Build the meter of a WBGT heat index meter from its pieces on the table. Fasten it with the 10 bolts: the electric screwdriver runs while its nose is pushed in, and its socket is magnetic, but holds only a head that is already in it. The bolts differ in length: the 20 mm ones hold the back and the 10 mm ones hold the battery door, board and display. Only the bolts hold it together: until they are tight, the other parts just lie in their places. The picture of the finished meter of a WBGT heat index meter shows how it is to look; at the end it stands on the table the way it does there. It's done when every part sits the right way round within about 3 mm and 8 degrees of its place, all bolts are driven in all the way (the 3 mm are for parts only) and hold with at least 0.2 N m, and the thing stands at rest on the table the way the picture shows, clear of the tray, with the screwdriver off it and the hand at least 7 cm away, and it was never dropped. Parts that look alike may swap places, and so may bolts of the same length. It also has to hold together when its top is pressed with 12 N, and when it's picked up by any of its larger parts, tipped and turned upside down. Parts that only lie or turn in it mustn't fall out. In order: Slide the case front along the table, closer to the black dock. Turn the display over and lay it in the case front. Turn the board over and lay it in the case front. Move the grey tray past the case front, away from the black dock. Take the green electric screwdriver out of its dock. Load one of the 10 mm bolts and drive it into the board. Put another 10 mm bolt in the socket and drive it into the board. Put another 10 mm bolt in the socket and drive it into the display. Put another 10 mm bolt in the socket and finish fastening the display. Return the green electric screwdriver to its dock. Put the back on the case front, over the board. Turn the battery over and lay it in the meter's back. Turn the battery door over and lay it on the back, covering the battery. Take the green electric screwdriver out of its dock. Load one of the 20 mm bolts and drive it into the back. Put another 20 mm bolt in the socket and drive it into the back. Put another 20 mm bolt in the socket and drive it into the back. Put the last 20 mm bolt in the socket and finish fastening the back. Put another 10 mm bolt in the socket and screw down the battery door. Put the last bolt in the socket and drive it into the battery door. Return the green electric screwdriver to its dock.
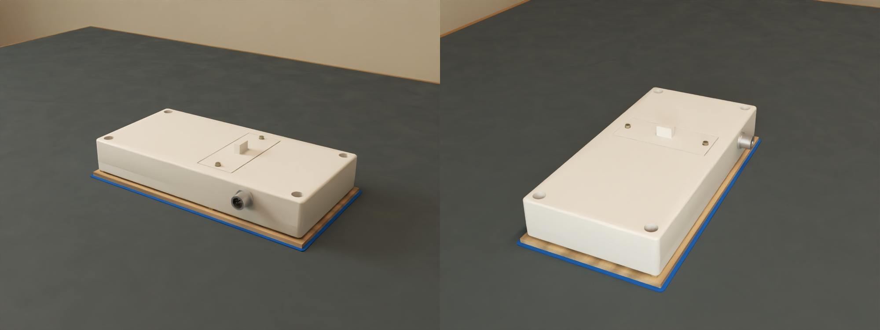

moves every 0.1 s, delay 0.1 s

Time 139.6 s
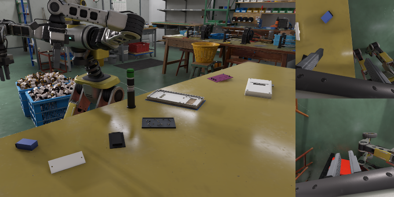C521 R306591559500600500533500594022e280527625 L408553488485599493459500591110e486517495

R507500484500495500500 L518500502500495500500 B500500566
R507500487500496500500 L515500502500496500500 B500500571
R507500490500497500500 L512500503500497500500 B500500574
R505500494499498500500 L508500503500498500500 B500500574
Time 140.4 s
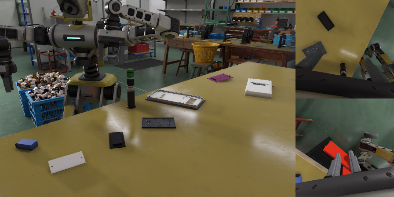C521 R337591515500600499483501599022e283526561 L460553502489598486420500560110e525521543

R489500509500504500500 L488500494500504500500 B500500539
R487500511500504500500 L486500492500504500500 B500500526
R485500512500505500500 L483500490500505500500 B500500512
R483500512500506500500 L482500489500506500500
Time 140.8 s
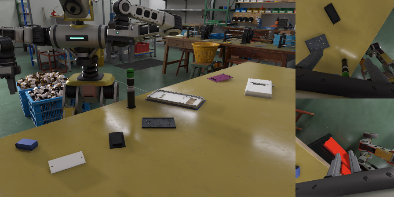C521 R343591510500600499476501597022e285527552 L466553507491599485416500554110e528519553

R486500511500505500500 L484499490500505500500
R491500508500503500500 L490499494500503500500
R496500504 L496500497
hold
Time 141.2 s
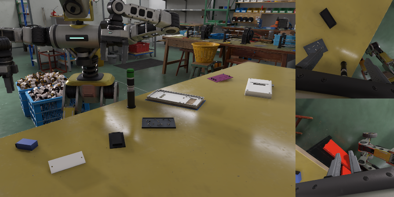C521 R337591514500600499482501598022e281529559 L460553503490599486419500559110e525516547

hold
R500500500 L500500500
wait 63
L500504496500501500500
L501510490500504500500
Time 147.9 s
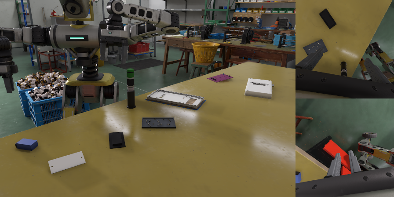C521 R337591514500600499482501598022e281529559 L460553502490599486419500559110e524516547

L503519482501507500500
L504527473501509500500
L504532467501511500500
L503533466500512500500
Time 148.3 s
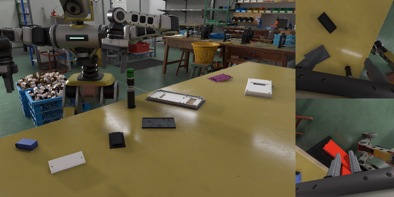C521 R337591514500600499482501598022e281529559 L461563493489599489427499568110e524519544

L504533467500512499497
L504533467500513499500
L504534466500513498500
L505534466500512497500e484508480
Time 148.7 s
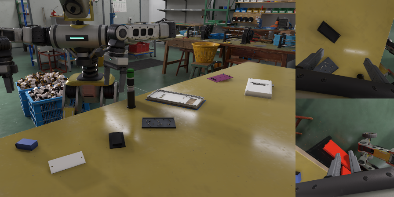C521 R337591514500600499482501598022e281529559 L463577479488599493441499581107e519524536

L505534466500512497500
L505534466500513497500
L505537468501514496500
L504540472501514495500
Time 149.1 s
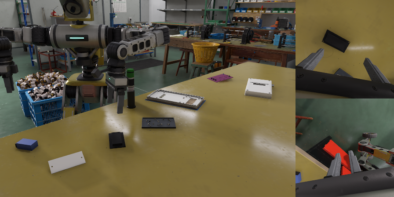C521 R337591514500600499482501598022e281529559 L466592464491600496457500591107e511529527

L503540479501514496500
L503539487501513496500
L502532492501510496497
L500522496501507497500
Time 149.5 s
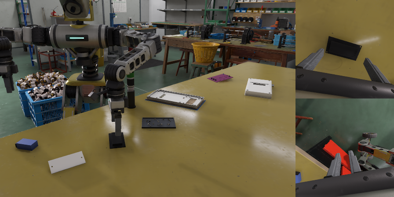C521 R337591514500600499482501598022e281529559 L467610456497600500476499597106e502537519

L500513499
L500505500500501499500
hold
hold
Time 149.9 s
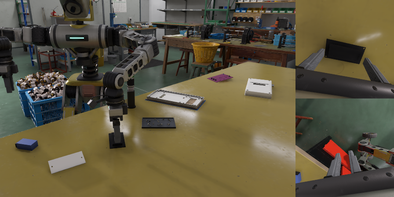C521 R337591514500600499482501598022e281529559 L467614455500600501481499598104e498540517

L500500500
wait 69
L500503500
L500507500
L500509499
L500509499
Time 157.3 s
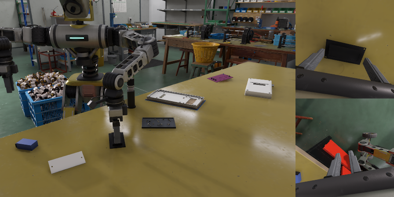C521 R337591514500600499482501598022e281529559 L467616455500600501481499598104e498541517

L500508500
L501508500
L501506500
hold
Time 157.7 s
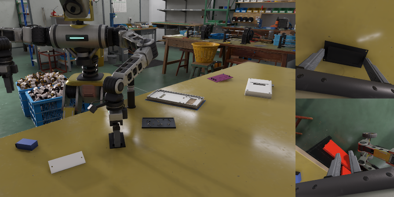C521 R337591514500600499482501598022e281529559 L467619455500600501481499598104e497543517

hold
L500499500500500501460
L500500500500500501460
L500500500500500500460
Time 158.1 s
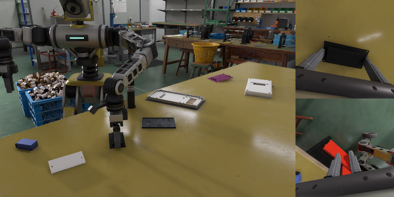C521 R337591514500600499482501598022e281529559 L467620455499600501481499598102e497543517

L500501500500500500490
L500501500500500500490
L500500500500500500490
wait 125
R500495500 L500495500
R501486499 L500486500
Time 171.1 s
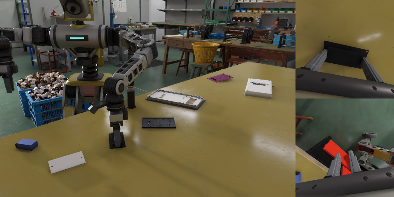C521 R337591514500600499482501598022e281529559 L467620455499600501481499598088e497543517

R503474497 L500477501
R505464496 L499471504
R508458494 L499463506e509478505
R512458491e510481485 L498455509
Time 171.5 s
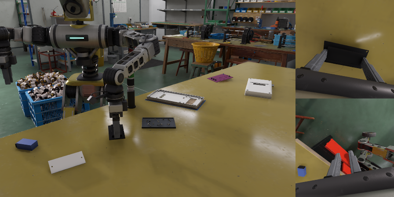C521 R339578513500600499482501598022e282526558 L467609456499600501481499598088e500539518

R516465488 L498451510e510475508
R519474486 L499451512
R517479487 L498447512
R511486492 L498450515
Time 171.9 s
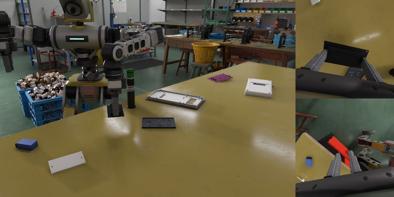C521 R346564508500600499482501598022e287519551 L466587461499600500481499598088e504528521

R505492496 L497455522
L496461531
L496469539
L495476545
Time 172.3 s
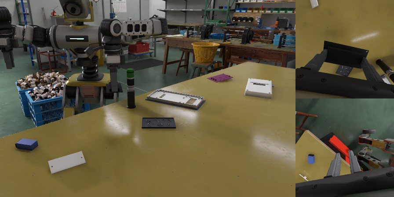C521 R348561506500600499482500598022e290516547 L465569472499600500481500598088e509520527

L494480548e518490521
L493481548
L494479544
L495476538
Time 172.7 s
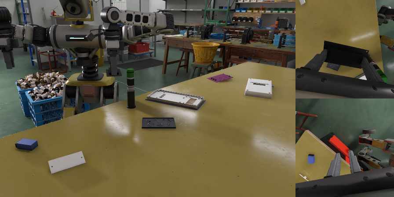C521 R348561506500600499482501598022e290516547 L462560492499600500481500598088e517516536

L496478528
L497483518
L498490510
hold
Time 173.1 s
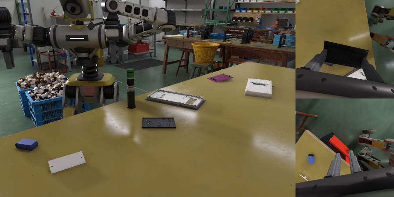C521 R348561506500600499482501598022e290516547 L461551503499600501481499598088e520513541

hold
hold
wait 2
R499500501 L499500499 B500500496
R497500503500501500500 L496500498500501500500 B500500487
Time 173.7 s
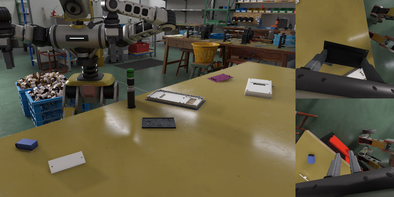C521 R348561506500600499482501598022e290516547 L461551503499600501481499598088e520513541

R492500505500503500500 L491500495500503500500 B500500476
R487500508500504500500 L487499493499504500500 B500500465
R486500511500504500500 L484499493499505500500 B500500454
R487500512500505500500 L483500494500505500500 B500500445
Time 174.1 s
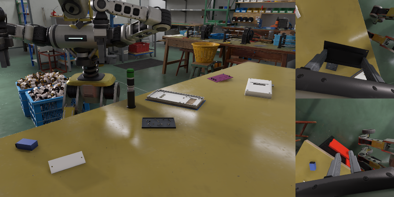C521 R337561515500600499495501600022e285517559 L448551497499600500494499600088e513512531

R488500511500505500500 L484500495500504500500 B500500438
R490500511500504500500 L486500496500504500500e489494494 B500500432
R492500510500503500500 L488500497500503500500 B500500426
R494500508500502500500 L490500499500503500500 B500500423
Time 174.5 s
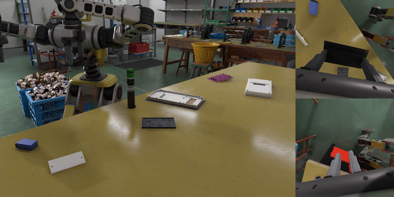C521 R318561535500600499521501598022e278520589 L421551490500600501520499598088e493510509

R496500506500502500500 L493500500 B500500423
L497500500 B500500424
B500500426
R501500499 L502500499 B500500430
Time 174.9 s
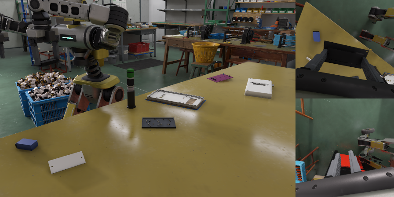C521 R305561560499600499545501589022e280521622 L394551490500600501544499590088e467509491

R501500496501499500500 L505499499499499500500 B500500435
R502500493501498500500 L508499499500498500500 B500500443
R503500490500497500500 L510500497500497500500 B500500452
R503500487500496500500 L513500496500496500500 B500500462
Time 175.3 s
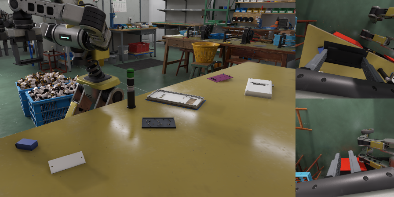C521 R301561578499600500560500580022e287520645 L376550493500600501558499581088e447509481

R503500485500496500500 L515500496500496500500 B500500472
R503500483500496500500 L516500495500496500500 B500500483
R503500482500495500500e497491483 L517500494500495500500
R503500483500495500500 L517500495500495500500
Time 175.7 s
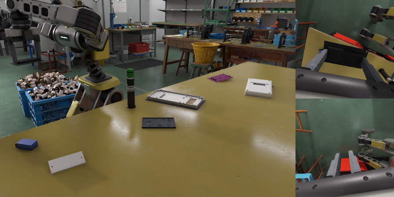C521 R301561579500600500561500580022e290518649 L375551494500600501559499580088e443511477

R502499486500496500500 L513500496500497500500
R501500492 L507500498500498500500
hold
L501499500
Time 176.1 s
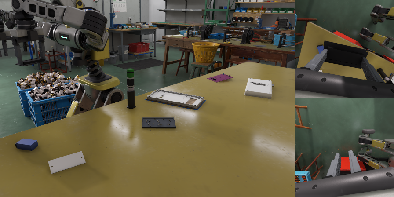C521 R302561573500600500557500582022e289515644 L380551492500600501555500583088e448513478

hold
L500500500
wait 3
B499500500
B493500500
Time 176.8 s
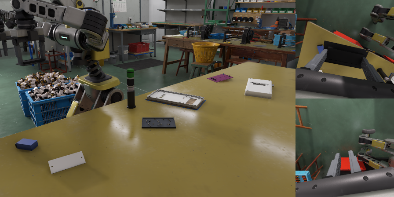C521 R302561574500600500557500582022e289515644 L380551492500600501555499583088e448513478

B483500501
R501499500 L502499501 B473500502
B464500502
B456500502
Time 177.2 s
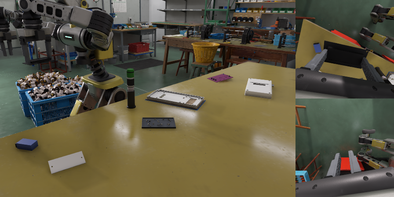C521 R308561579500600500556500583022e294515648 L387551498500600501555499583088e453513482

R501500500 L501499500 B449500502
B443500503
B438500503
L501500500 B435500503
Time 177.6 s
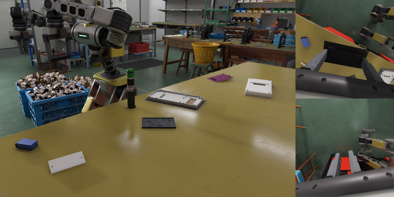C521 R325561594500600500556500583022e309515662 L404551514500600501554499584088e470513498

R500500500 B433500503
R500500499500499500500 L501500500500499500500 B432499504
B433499504
B435500503
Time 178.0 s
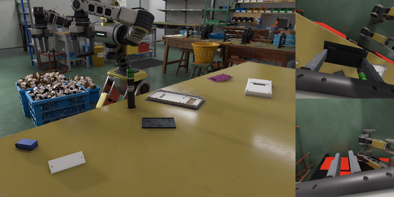C521 R346561613500600500554500584022e329515681 L427551534500600501553499585088e492513519

B439500502
R500500500 B444500503
L499500500 B450500503
B457500502
